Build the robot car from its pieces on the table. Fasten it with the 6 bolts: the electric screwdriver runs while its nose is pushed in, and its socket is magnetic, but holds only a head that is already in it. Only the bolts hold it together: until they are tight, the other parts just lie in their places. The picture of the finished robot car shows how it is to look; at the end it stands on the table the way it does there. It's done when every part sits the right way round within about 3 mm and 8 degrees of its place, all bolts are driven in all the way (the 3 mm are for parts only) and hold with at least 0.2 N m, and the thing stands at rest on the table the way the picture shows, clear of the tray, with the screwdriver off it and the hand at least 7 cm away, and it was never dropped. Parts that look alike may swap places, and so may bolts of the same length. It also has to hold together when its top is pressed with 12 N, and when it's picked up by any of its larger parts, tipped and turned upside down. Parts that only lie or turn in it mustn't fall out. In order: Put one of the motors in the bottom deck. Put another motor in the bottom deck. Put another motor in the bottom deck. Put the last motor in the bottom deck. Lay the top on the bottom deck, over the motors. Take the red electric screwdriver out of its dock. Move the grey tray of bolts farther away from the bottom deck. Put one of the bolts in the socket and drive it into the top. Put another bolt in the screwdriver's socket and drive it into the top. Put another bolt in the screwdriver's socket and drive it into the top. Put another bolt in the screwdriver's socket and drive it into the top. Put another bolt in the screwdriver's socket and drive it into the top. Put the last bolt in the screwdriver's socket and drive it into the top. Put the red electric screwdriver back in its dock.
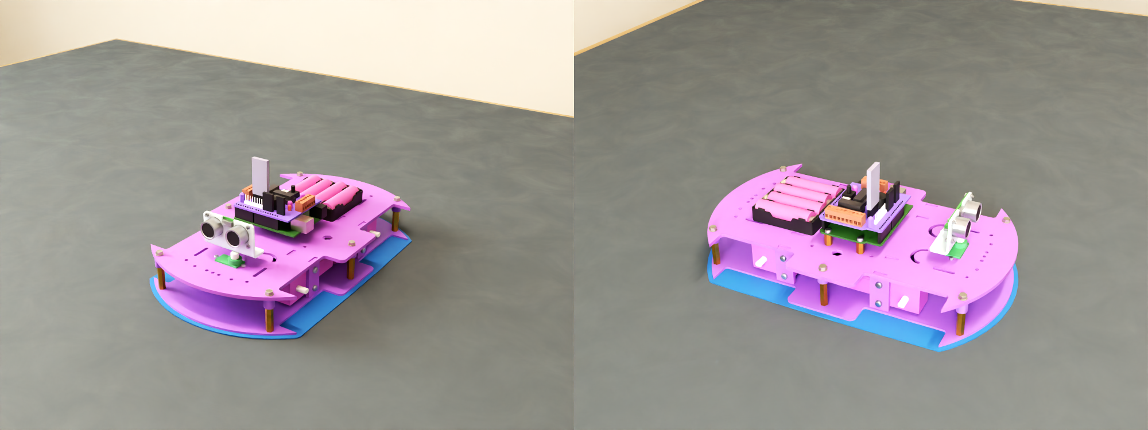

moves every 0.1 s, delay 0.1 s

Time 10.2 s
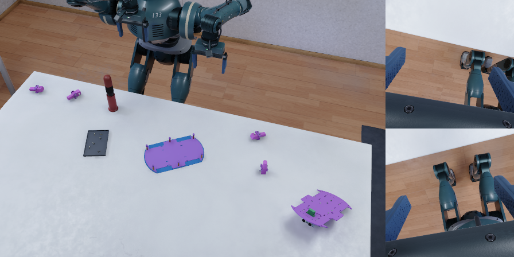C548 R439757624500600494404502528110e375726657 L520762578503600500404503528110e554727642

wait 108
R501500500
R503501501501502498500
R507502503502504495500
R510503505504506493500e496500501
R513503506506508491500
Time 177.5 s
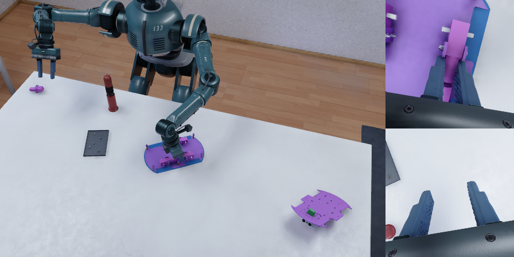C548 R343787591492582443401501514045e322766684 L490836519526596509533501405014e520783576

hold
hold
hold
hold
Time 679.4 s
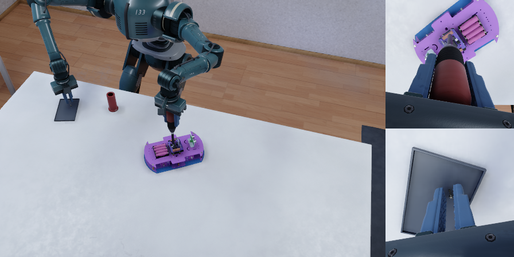C548 R355836602496600504585501553011e334728654 L484780517504600500414503551036e522747577

L509528494
L504520498
L501512500
hold
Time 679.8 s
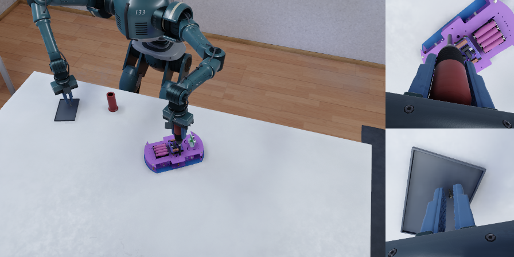C548 R355836602496600504585501553011e334728654 L489792513504600500416503554036e524752578

L500500500
R500500500
hold
hold
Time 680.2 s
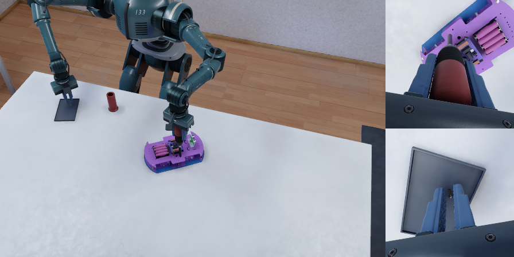C548 R355836602496600504585501553011e334728654 L490793513504600500416503554036e524752578

hold
hold
hold
hold
hold
hold
hold
R500500500
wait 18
R500503500501501500500
R499507500501503500500
R499509500500504500500
R499509501
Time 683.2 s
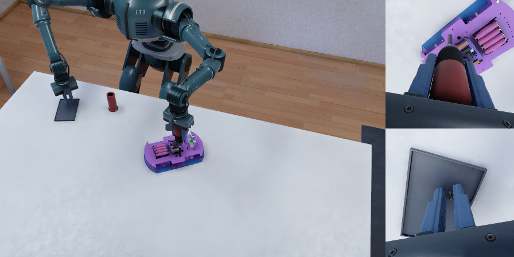C548 R354838602496600505586501551011e335729653 L490793513504600500416503554036e524752578

R500507501
R500506500
R500504499
R500503500
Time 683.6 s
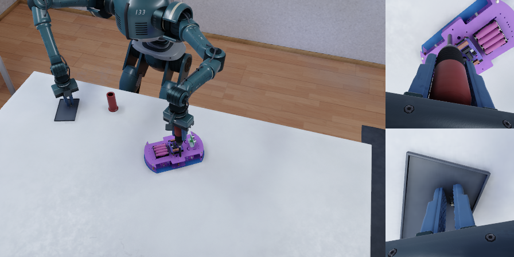C548 R354841602496600504587501550011e335731652 L490793513504600500416503554036e524752578

hold
R500502500
hold
R500501500
R500501500500500500489
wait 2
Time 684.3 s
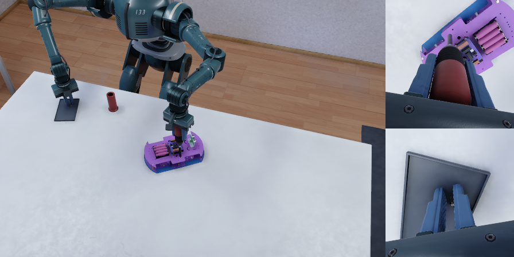C548 R354841602496600504587501550009e335731652 L490793513504600500416503554036e524752578

hold
hold
hold
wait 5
Re474530518
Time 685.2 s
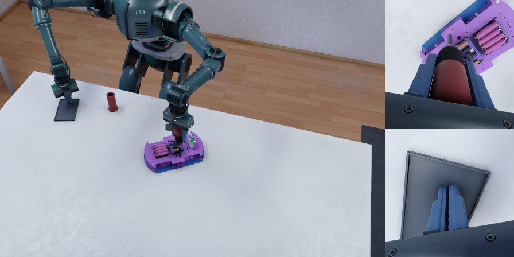C548 R354841602496600504587502550001e335731652 L490793513504600500416503554036e524752578

Le501497501
hold
hold
hold
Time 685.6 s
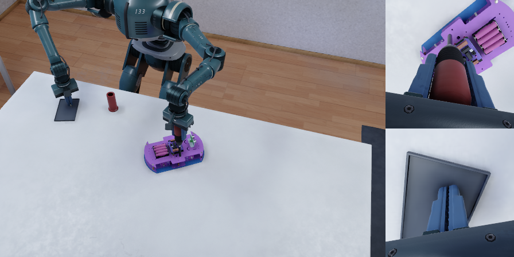C548 R354841602496600504587501550001e329738656 L489793513503600500416503554036e524751578

hold
hold
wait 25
L500499499
L500500496499500500500
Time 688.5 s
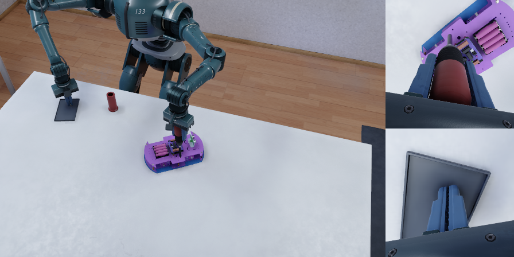C548 R354841602496600504587501550001e329738656 L490793513504600500416503554036e524752578

L500500495
hold
L500499499
hold
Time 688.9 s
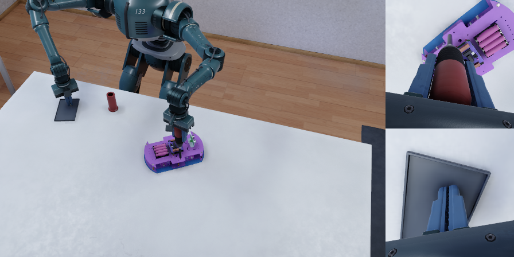C548 R354841602496600504587501550001e329738656 L490794512503600499416503554036e523752578

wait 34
L498499500
L495500501
L494500501
L496500501
hold
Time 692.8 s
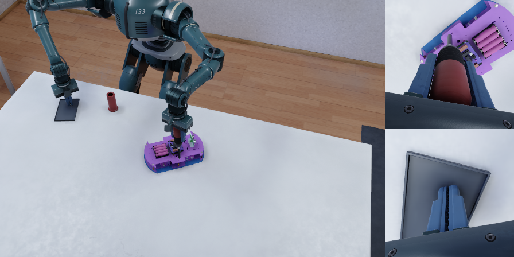C548 R354841602496600504587501550001e329738656 L488794512504600499416503554036e523752577

L499499500
hold
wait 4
L499503501
L497506501
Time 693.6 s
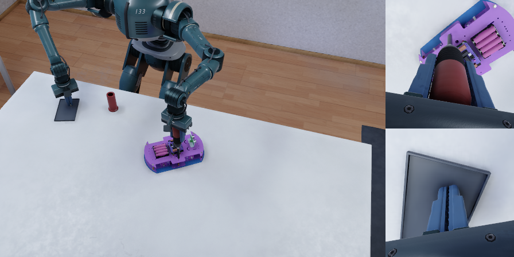C548 R354841602496600504587501550001e329738656 L488794512503600499416503554036e523752577

L498505500
L499502500
L500501500
L500501500
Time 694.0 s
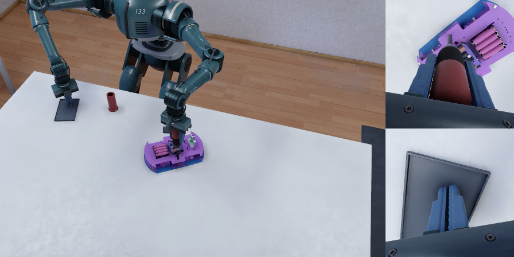C548 R354841602496600504587501550001e329738656 L487796512504600499416503554036e523753577

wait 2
L500501501
hold
L499501500
hold
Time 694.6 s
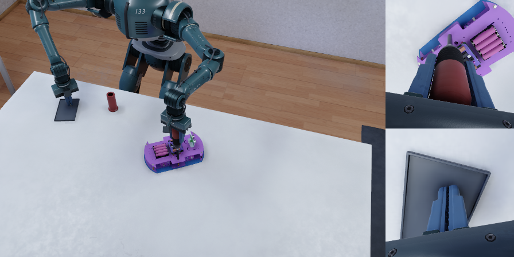C548 R354841602496600504587502550001e329738656 L487796512504600499416504554036e523753577

L499500499
L500500499
hold
L501500500
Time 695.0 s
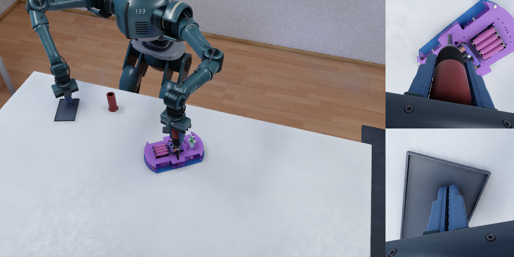C548 R354841602496600504587502550001e329738656 L487796512504600499416503554036e522753577

hold
L500500501
hold
hold
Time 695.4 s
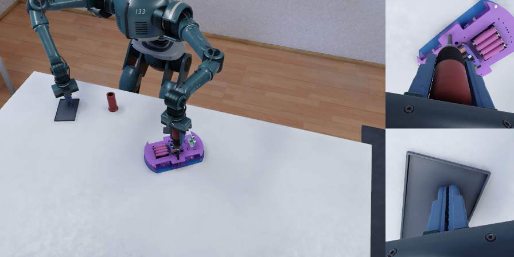C548 R354841602496600504587501550001e329738656 L487797512504600499416503554036e523753577

L499500500
hold
L499501500
L500500500
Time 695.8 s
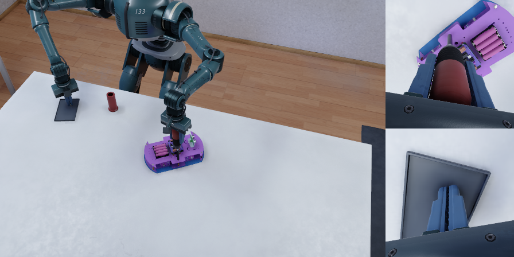C548 R354841602496600504587501550001e329738656 L487797512504600499416504554036e523753577

L500500500
hold
hold
hold
Le490540497
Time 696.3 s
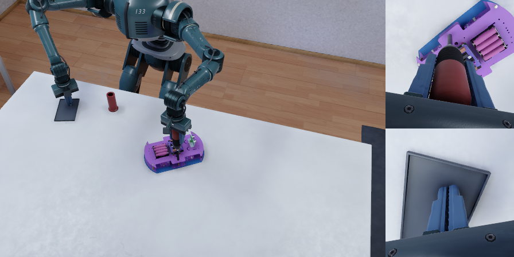C548 R354841602496600504587501550001e329738656 L487797512504600499416503554036e523753577

hold
hold
L501500500
L500503500
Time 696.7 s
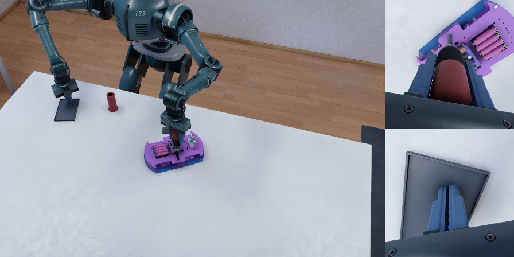C548 R354841602496600504587501550001e328739657 L487797512504600499416504554036e520763576

L499506500
L500509500
L500508500
hold
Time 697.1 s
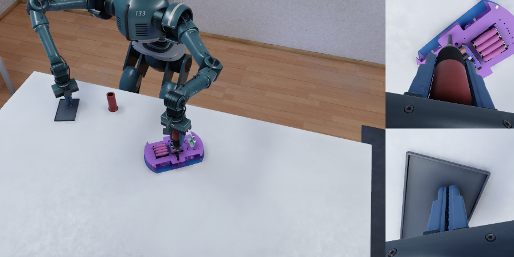C548 R354841602496600504587502550001e329739657 L487799512504600499416504554036e521764576

L499505500
hold
L499506500
hold
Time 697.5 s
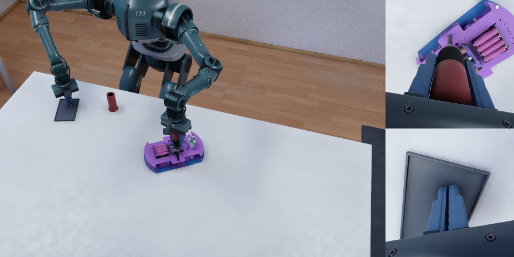C548 R354841602496600504587501550001e329739657 L487799512504600499416504554036e521764577

hold
hold
hold
hold
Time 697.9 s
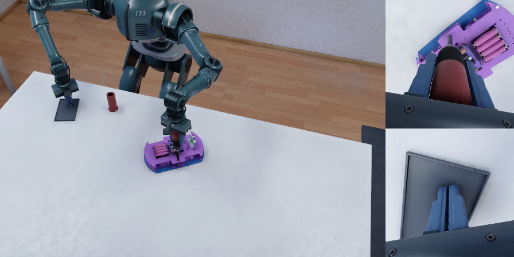C548 R354841602496600504587501550001e329739657 L487799512504600499416504554036e521764577

L499506500
hold
hold
hold
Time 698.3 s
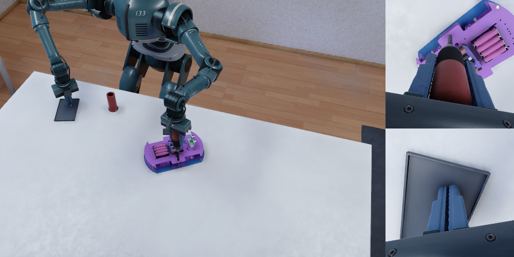C548 R354841602496600504587501550001e329739657 L487799512504600499416504554036e521764577

L500506500
hold
hold
L499506500
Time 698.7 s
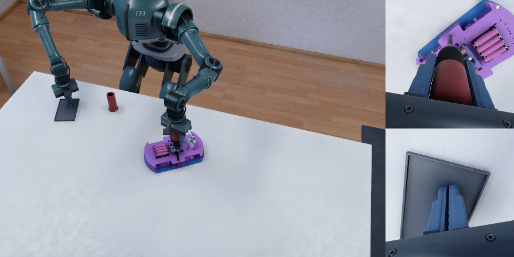C548 R354841602496600504587501550001e329739657 L487799512504600499416504554036e521764577

hold
hold
hold
L499506500
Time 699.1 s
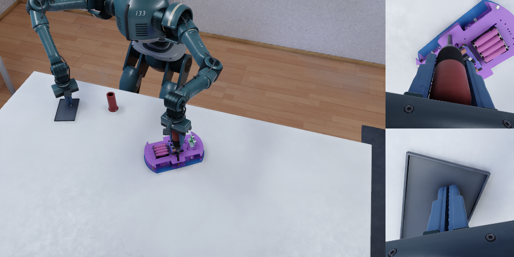C548 R354841602496600504587501550001e329739657 L487799512504600499416504554036e521764577

hold
L499506500
hold
L499506500
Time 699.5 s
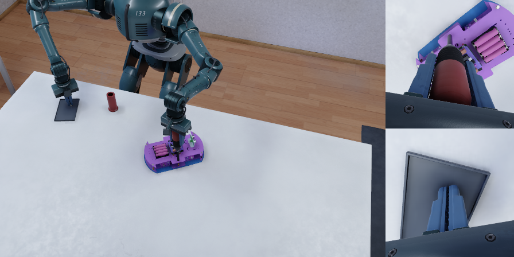C548 R354841602496600504587501550001e329739657 L487800512504600499416504554036e521764577

hold
L499506500
hold
hold
